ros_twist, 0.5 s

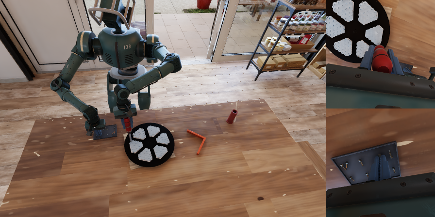R 494 -105 17, 0 0 -100, 21 -98 0, 2. L 559 110 212, 24 7 -97, 28 -96 0, 30. Base. Camera 1100 282 983, -66 1 -75, -2 100 4

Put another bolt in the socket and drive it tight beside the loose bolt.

right_twist: {linear: {x: -0.002, y: 0.020, z: 0.065}, angular: {x: 0.28, y: 0.03, z: 0.32}}
right_gripper: {position: 0.000}
left_twist: {linear: {x: -0.043, y: -0.065, z: 0.081}, angular: {x: 0.00, y: 0.01, z: -0.35}}
left_gripper: {position: 0.000}
cmd_vel: {linear: {x: 0.000, y: 0.000}, angular: {z: 0.000}}
